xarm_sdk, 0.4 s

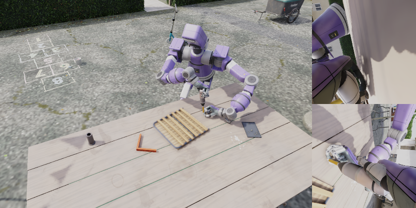R 535 187 195, 67 40 -63, -62 76 -19, 0, tips 69 94 79, 21 40 87, 5 39 75, -12 43 47. L 472 190 5, 40 -80 -46, 89 45 0, 0, tips 18 -42 105, 20 -52 107, 7 -45 63, -10 -43 56. Base. Camera 1641 343 1063, -69 -33 -64, -42 91 -1
right.set_servo_cartesian([534.6, 186.6, 194.7, -163.3, 49.2, -127.8])
right.set_gripper_position(0)
right.move_thumb(69.2, 93.6, 78.9)
right.move_index(21.0, 40.0, 86.5)
right.move_middle(4.7, 39.4, 75.1)
right.move_ring(-12.4, 42.6, 47.1)
left.set_servo_cartesian([472.3, 190.0, 4.7, -179.9, 62.9, 116.7])
left.set_gripper_position(0)
left.move_thumb(17.8, -42.2, 105.5)
left.move_index(19.6, -52.2, 106.5)
left.move_middle(6.7, -44.9, 63.1)
left.move_ring(-9.9, -43.0, 55.8)
base.move(0.0, 0.0, 0.0)

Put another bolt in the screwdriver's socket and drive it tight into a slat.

right.set_servo_cartesian([543.2, 155.5, 219.1, -164.3, 49.3, -129.1])
right.move_thumb(64.6, 95.4, 80.7)
right.move_index(21.1, 38.4, 80.3)
right.move_middle(5.0, 41.1, 69.3)
right.move_ring(-13.1, 45.3, 46.4)
left.set_servo_cartesian([460.9, 211.5, 29.1, -180.7, 62.9, 116.1])
left.set_gripper_position(4)
left.move_thumb(17.6, -37.9, 106.7)
left.move_index(18.3, -55.1, 107.8)
left.move_middle(6.8, -43.6, 70.6)
left.move_ring(-9.8, -41.7, 64.3)
base.move(0.1, 0.0, 0.0)
